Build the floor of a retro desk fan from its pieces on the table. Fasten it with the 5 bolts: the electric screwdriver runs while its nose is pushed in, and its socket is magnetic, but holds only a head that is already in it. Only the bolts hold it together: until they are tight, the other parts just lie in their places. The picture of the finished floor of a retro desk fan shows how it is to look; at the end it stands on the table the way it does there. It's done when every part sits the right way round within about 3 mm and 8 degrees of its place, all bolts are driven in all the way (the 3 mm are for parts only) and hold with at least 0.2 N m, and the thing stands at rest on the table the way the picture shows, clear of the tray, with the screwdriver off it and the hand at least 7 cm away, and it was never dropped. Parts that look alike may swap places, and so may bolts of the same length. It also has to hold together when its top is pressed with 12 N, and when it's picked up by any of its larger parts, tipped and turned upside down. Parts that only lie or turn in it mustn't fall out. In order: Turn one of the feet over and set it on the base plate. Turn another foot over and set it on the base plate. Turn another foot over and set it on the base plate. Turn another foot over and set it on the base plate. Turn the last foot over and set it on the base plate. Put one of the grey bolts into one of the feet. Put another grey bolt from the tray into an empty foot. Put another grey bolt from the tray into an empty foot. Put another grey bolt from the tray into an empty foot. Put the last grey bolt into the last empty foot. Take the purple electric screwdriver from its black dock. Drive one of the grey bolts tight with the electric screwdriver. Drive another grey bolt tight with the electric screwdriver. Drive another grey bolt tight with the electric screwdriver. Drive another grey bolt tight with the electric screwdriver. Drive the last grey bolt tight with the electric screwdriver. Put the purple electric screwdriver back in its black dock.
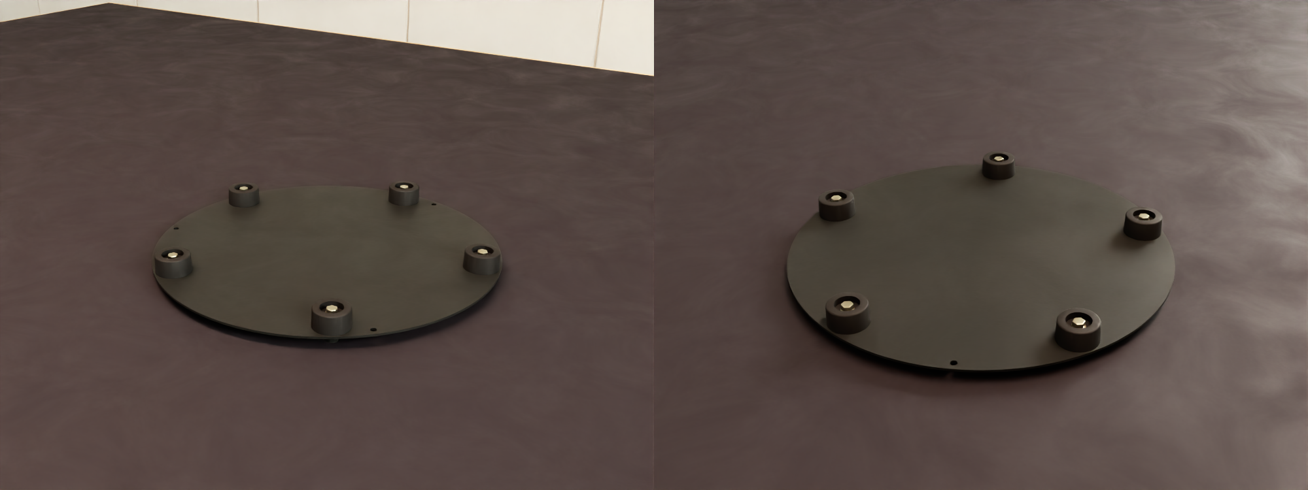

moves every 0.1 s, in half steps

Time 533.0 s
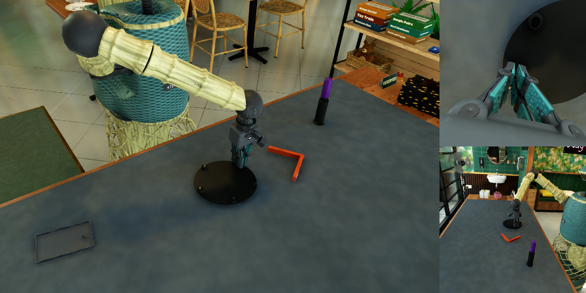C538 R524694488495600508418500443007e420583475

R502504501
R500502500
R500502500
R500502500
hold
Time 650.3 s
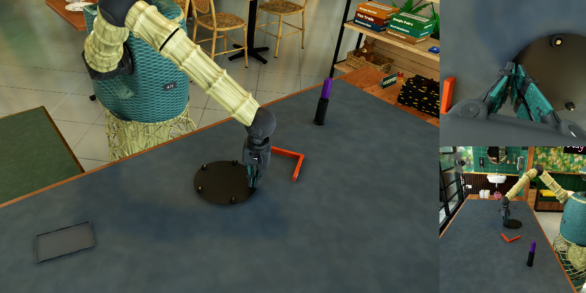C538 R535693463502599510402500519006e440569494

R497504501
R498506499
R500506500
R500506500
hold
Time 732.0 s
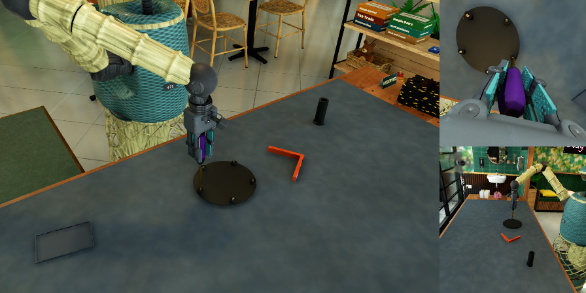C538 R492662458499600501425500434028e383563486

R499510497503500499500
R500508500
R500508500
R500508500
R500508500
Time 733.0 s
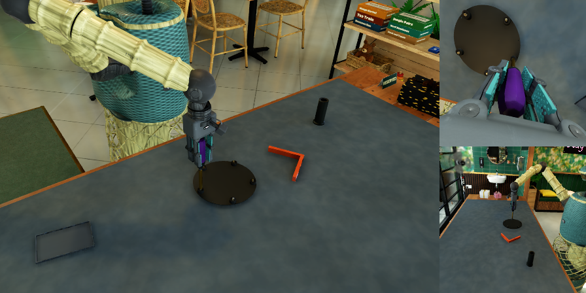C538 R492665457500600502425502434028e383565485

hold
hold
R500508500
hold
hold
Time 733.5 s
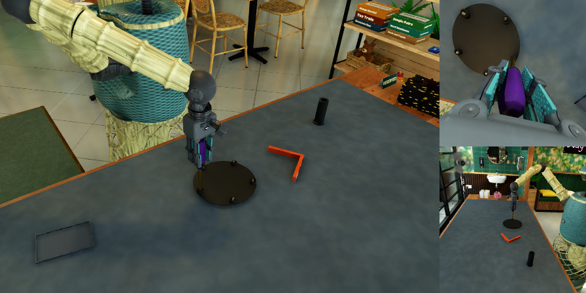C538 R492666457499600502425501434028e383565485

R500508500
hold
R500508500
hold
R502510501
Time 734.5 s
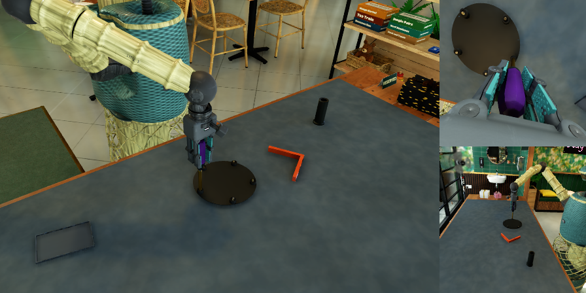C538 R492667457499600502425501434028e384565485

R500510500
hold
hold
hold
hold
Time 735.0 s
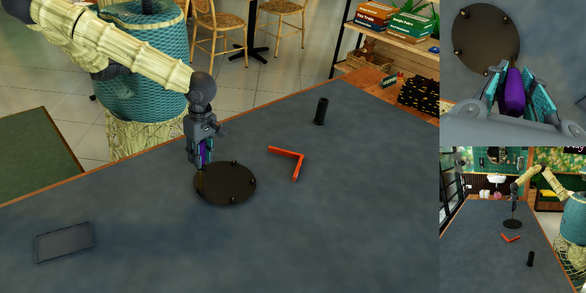C538 R492667457499600502425501434028e384566484

hold
R500510500
hold
hold
hold
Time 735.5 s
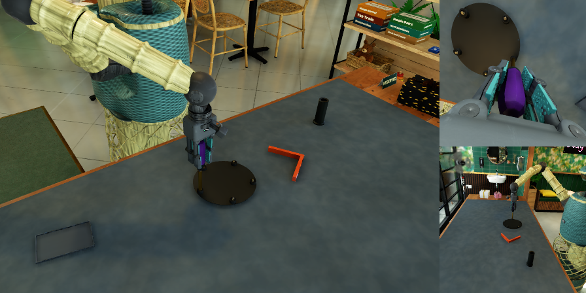C538 R492667457499600502425501434028e384566484

hold
hold
R500510500
hold
hold
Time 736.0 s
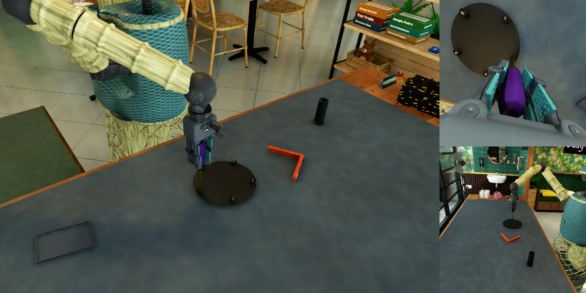C538 R492667457499600502425501434028e384566484

hold
hold
hold
R500510500
hold
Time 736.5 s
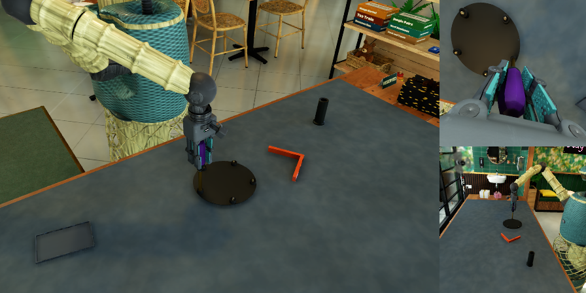C538 R492667457499600502425501434028e384566484

hold
hold
hold
hold
hold
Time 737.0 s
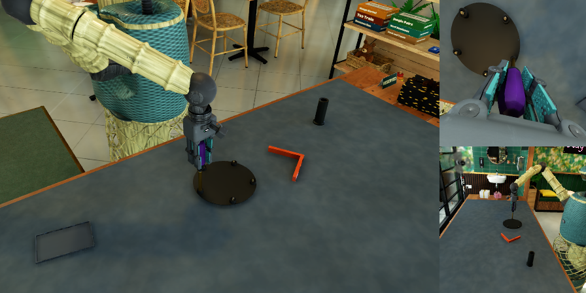C538 R492668457499600502425501434028e384566484

R500510500
hold
hold
hold
hold
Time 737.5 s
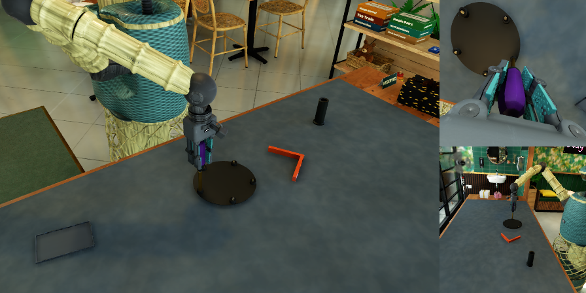C538 R492668457499600502425501434028e384566484

hold
hold
hold
hold
hold
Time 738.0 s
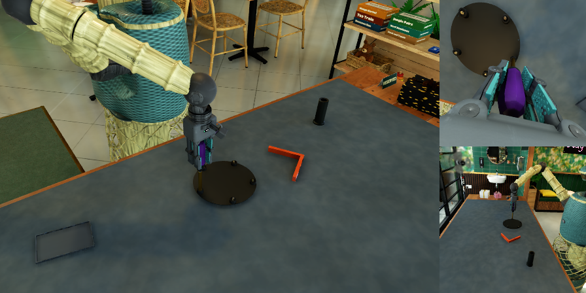C538 R492668457499600502425501434028e384566484

Re551436556
hold
R502510504
R500508500
R499500497504500501500
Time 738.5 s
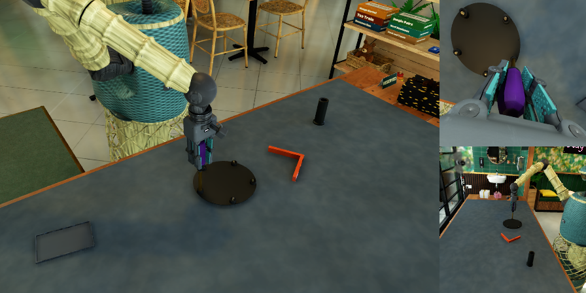C538 R492667457500600503425502434028e390557492

R503492499502500504500
R513494499504500512500
R522496493508500517500
R531500487510500524500
R537504484511500527500
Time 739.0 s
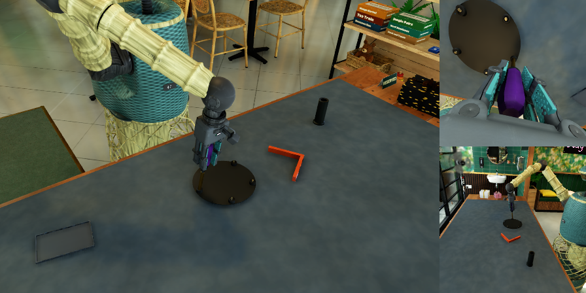C538 R497667455483598510425494434028e402560490

R539506485510500528500
R537508489510500528500
R534510489509500526500
R530510491509500523500
R522506493508500517500
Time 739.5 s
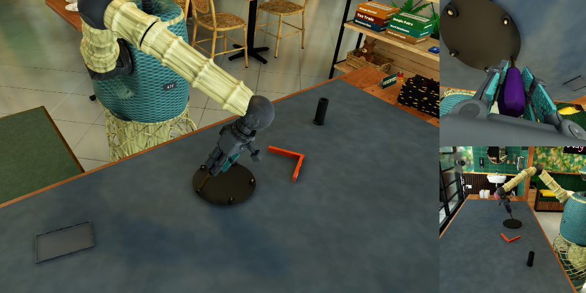C538 R506669452458589519429481433028e428569488

R512500496503500509500
R506490499502500501500
R506480499499500497500
R507478497497502493500
R511482498496502492500
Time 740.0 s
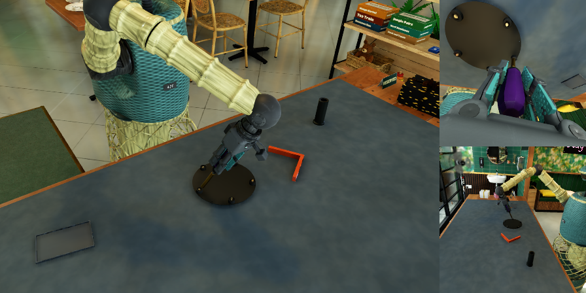C538 R508666451459589519428481433028e431570489

R515476496492502483500
R521470490489504473500
R527470489485506465500
R531478490482506459500
R528488490484504463500
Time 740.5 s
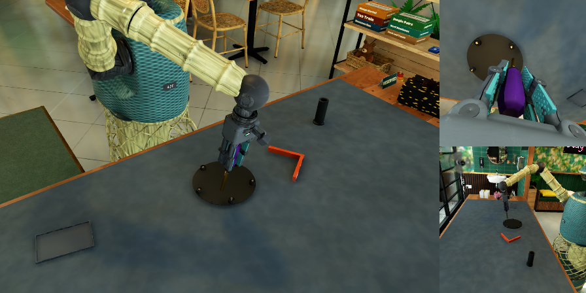C538 R515660448487599508422495438028e420564490

R520496492489502471500
R513506495492500480500
R506506499495500489500
R502502501
hold
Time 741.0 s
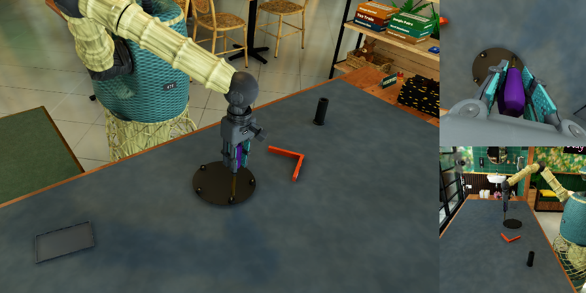C538 R517661447500600503421501438028e413562489

hold
hold
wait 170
R499502502
R494506501498500499500
R494508501
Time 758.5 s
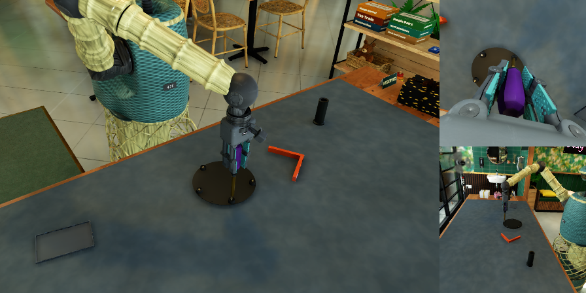C538 R517662447500600502421501438028e413562489

R497508501
R500510500
R500510500
R499508502
R500508500
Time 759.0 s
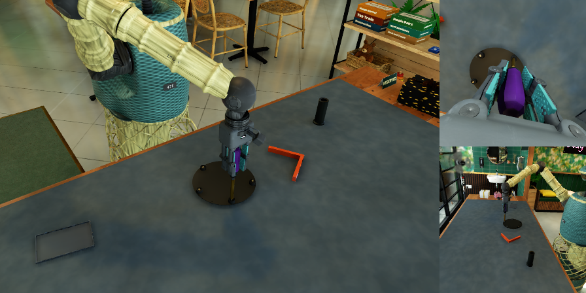C538 R516665447500600502421502438028e413563489

R501510498
hold
hold
R499506502
hold
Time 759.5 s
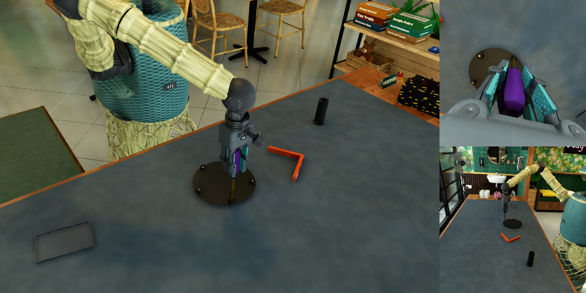C538 R516666447500600502421501438028e413563489

R500508500
hold
hold
R502508501
hold
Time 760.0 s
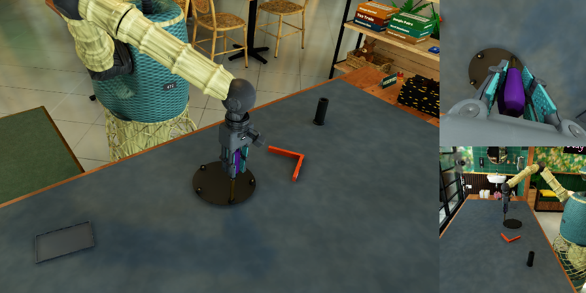C538 R517666447500600502421501438028e414563488

R500508500
R499508502
R499510502
hold
hold
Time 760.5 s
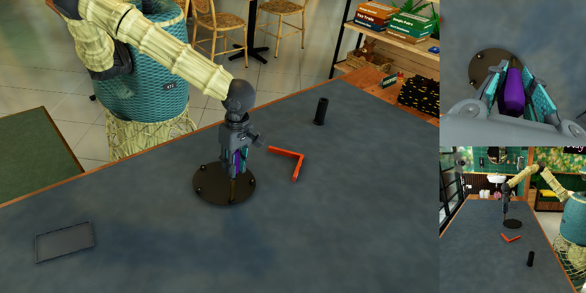C538 R516666447500600502422501438028e413563488

hold
hold
hold
R500510500
hold
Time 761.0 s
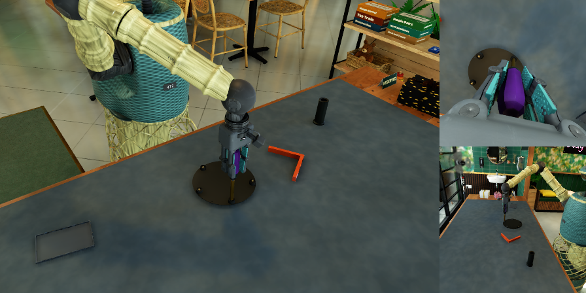C538 R516667447500600502422501438028e413564488

hold
hold
hold
R502510501
hold
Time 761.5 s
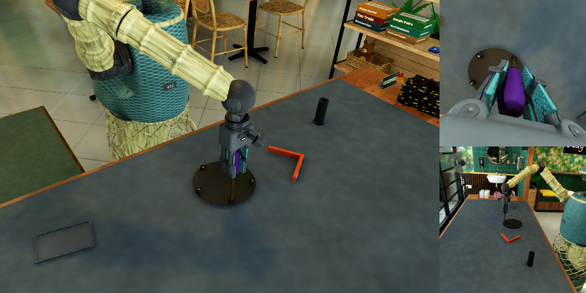C538 R516667447500600502422501438028e414564488

hold
hold
R499510502
hold
hold
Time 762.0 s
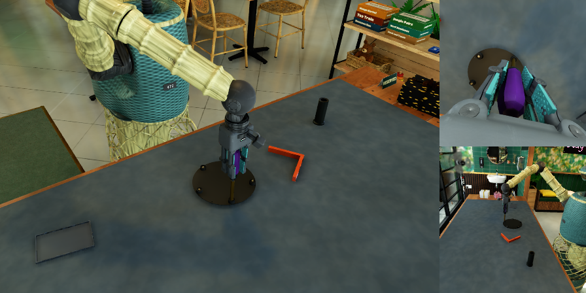C538 R516667447500600502422501438028e414564488

hold
hold
R500510500
hold
hold
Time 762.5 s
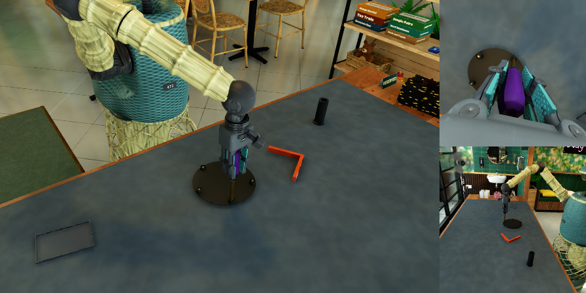C538 R516667447500600502422501438028e414564488

hold
hold
hold
R500510500
hold
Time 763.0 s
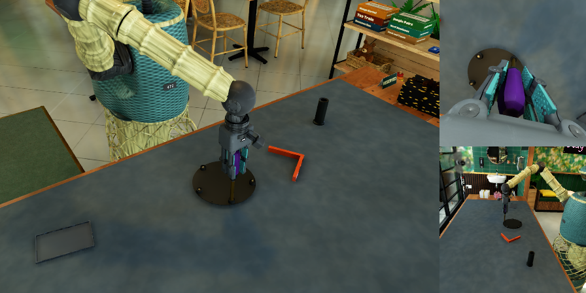C538 R516667447500600502422501438028e414564488

hold
R501510503
hold
hold
R500510500
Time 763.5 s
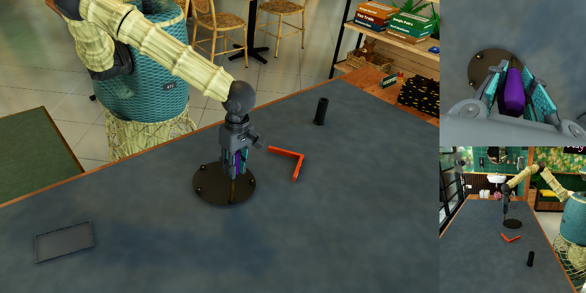C538 R517668447500600502421501438028e414564488

hold
hold
hold
hold
hold
